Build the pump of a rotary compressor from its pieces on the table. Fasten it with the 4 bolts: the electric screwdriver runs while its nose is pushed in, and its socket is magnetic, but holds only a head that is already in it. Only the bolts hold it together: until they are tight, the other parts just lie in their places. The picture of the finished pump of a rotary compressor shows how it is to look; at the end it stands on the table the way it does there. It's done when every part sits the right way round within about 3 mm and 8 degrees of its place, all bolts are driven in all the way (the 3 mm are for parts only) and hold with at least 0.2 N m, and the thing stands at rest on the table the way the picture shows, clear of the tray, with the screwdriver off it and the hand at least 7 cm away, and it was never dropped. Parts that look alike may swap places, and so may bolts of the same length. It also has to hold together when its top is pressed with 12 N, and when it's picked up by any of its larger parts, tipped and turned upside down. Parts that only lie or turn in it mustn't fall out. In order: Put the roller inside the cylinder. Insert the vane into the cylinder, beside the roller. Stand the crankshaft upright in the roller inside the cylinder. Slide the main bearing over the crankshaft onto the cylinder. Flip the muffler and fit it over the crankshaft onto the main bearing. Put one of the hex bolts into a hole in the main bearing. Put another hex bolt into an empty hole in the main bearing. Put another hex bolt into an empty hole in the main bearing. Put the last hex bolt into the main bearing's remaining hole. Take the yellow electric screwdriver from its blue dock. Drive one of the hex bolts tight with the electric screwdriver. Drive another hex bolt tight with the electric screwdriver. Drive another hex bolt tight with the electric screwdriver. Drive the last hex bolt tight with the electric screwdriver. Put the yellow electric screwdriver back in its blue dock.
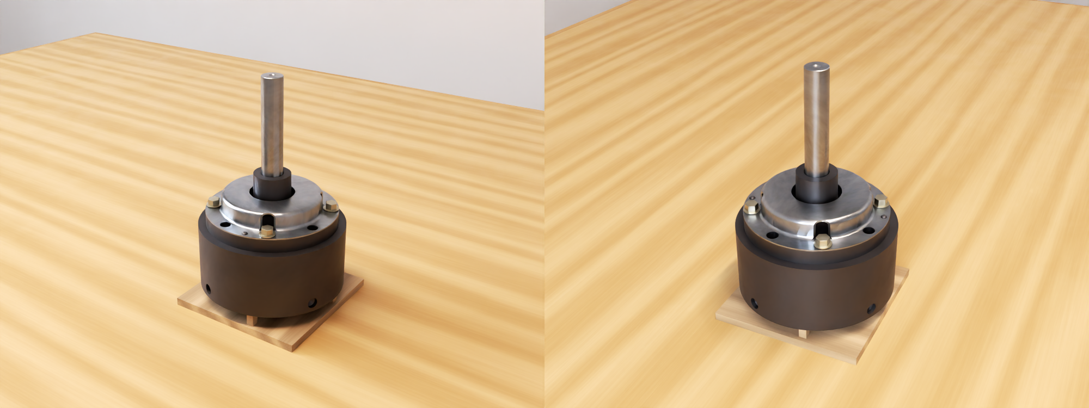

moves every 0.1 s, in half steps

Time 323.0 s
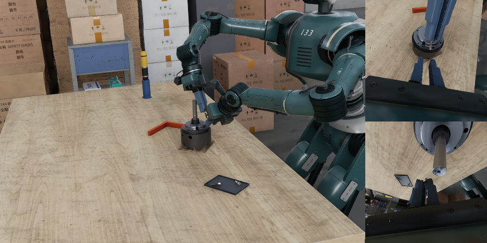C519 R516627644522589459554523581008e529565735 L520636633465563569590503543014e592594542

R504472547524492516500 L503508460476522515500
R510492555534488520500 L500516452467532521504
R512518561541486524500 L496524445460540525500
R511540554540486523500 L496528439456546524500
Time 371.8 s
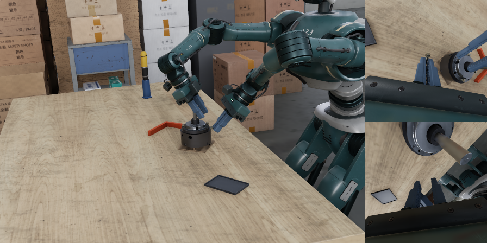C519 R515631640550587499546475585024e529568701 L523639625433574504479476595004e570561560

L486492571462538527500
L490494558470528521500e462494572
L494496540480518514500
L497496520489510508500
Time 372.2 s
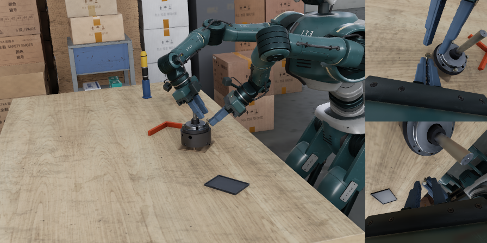C519 R516631640550587499546475585024e529569701 L520638638423563504502496600004e562560575

L499496507
L499500501
hold
hold
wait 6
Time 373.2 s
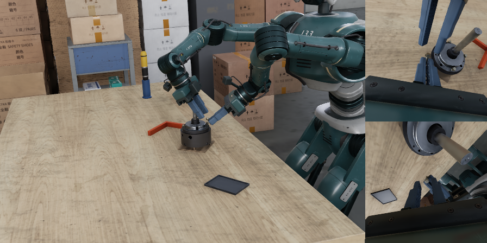C519 R516631639550587499546475585024e529569701 L520637639422562504504498600004e561560576

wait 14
R503502500500500500493
R506506500
R507508499500500500493
R508510500
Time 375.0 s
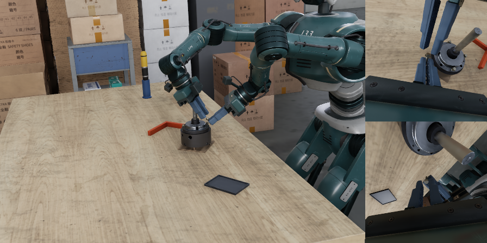C519 R517632639550587499546475585014e529569702 L520637639422562504504498600004e561560576

R508510500
R507510501
hold
hold
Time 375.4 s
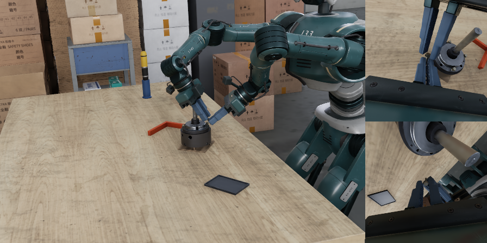C519 R518634640550587499546475585014e529569702 L520637639422562504504498600004e561560576

R500502500500500500486
hold
hold
hold
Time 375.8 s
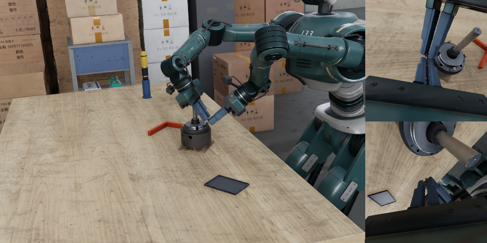C519 R518634640550587499546475585008e529569702 L520637639422562504504498600004e561560576

hold
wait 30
L500500500500500500515
L500500500500500500510
hold
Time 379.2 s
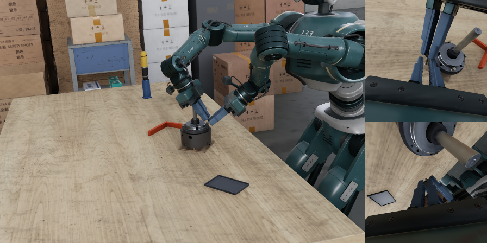C519 R518634640550587499546475585008e529569702 L520637639422562504504498600014e561560576

hold
R499496499 L501498499
R499494499 L503498500
R494488500 L506496500
R490484501 L510494501
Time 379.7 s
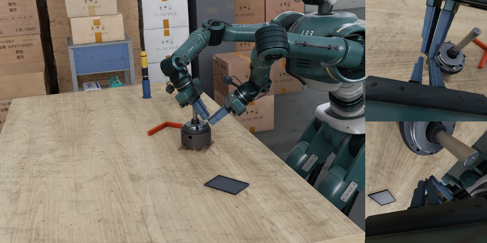C519 R517633639550587499546475585008e529569702 L521637639422562504504498600014e562559576

R487474501 L513486499
R487464501500502503500 L517474497500500497500
R486450500501504507500e504462501 L516460493500500494500e518460487
R486438503503508511500 L514444486499500490500
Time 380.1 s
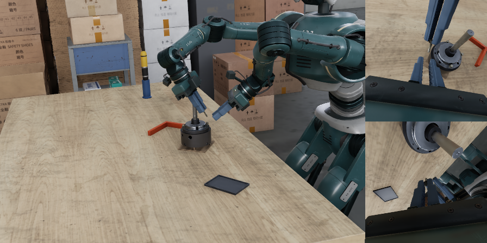C519 R514625640548588498548476585008e529564702 L524632638423564504504498600014e564555574

R489422503507510516500 L513428482499500487500
R493408507507512518500 L510416479499500484500e557428463
R494412511506512520500 L509408477500500483500
R493432518504512521500 L510404479500500483500
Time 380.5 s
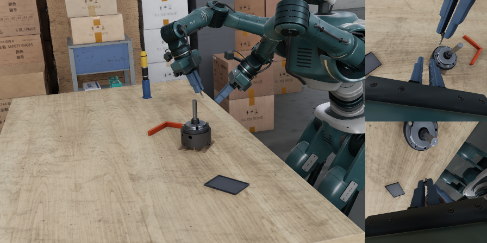C519 R513607641536593498558479579008e532551706 L526614634430571504504499600014e575540567

R491470523504514521500 L510410476499500482500e567448468
R490512524504514518500 L509422469499500482500
R489552520504514518500 L509438458500500483500
R490580513503514520500 L513456442500500483500
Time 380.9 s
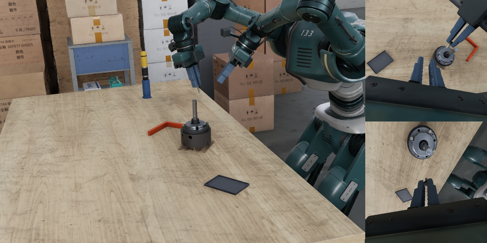C519 R510608646521598498568487572008e534546712 L528597627440580504504499600014e589533559

R494594506501514521500 L520474427499500482500
R496596504501514521500 L524490414499500482500e562524441
R494588503501512518500 L524504411500500483500
R496576501500508514500 L520510418499500484500
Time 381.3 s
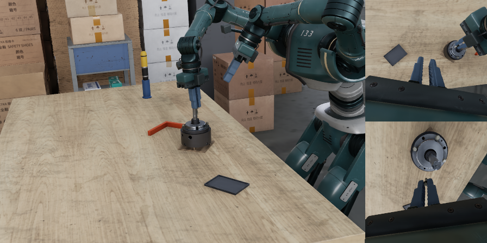C519 R509628647506600498576496565008e532549714 L533594610450587504504498600014e602538546

R497558500500506508500 L516512436499498487500
R500534500500504506500 L510510459499498493500
R501516501 L506506477499500496500
R501506501 L503504492
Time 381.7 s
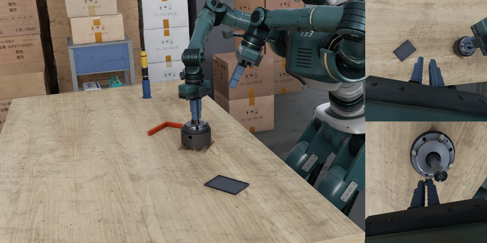C519 R509636647501600498578500563008e531552713 L536596600456590503504498600014e607543541

hold
hold
hold
hold
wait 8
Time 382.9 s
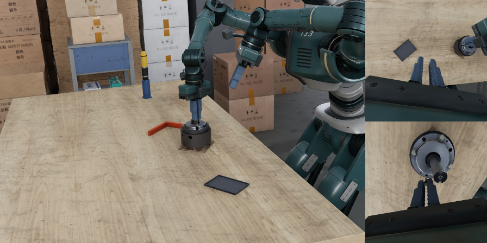C519 R509637647501600498578500563008e531552713 L536596600456590503504499600014e607543541

R499504501
R500508503
R500510503e500498497
R500512503
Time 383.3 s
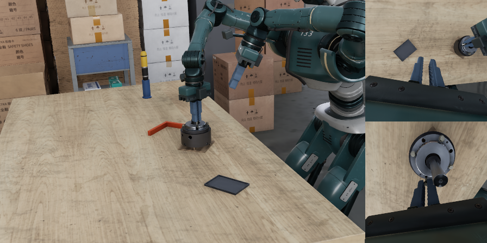C519 R509638648501600498578500562008e531552713 L536596600456590503504499600014e607543541

R500512503
R501512501
R500510500
R499508499
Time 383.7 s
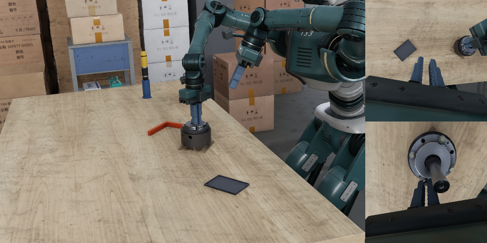C519 R509641648501600498578500563008e531553712 L536596600456590503504499600014e607543541

R497506500
R500508500
R500510500
R500510500
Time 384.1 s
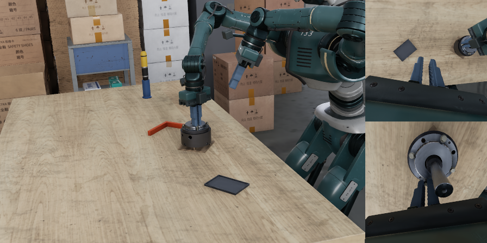C519 R509642648501600498578500562008e531554712 L536596600456590503504499600014e607543541

R500508500
hold
R500502500
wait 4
R500500500500500500515
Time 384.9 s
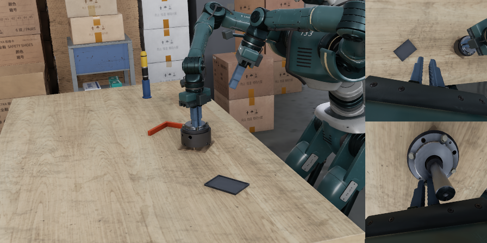C519 R509643648501600498578500563008e530554712 L536596600456590503504499600014e607543541

R500500500500500500507
hold
hold
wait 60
R500498500
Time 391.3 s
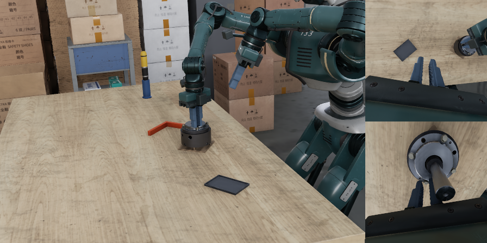C519 R509643648501600498578500563015e530554712 L536596600456590503504499600014e607543541

R500494500
R500486500
R500480500
R501470501
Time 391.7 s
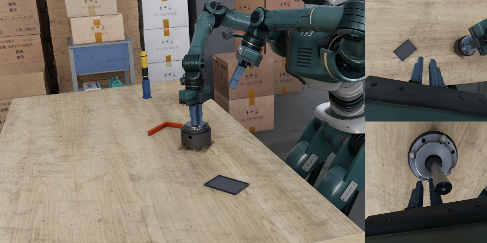C519 R509641648501600498578500563015e531553712 L536596600456590503504499600014e607543541

R501458501
R500440500500500500512
R500424500
R500412500500500500519
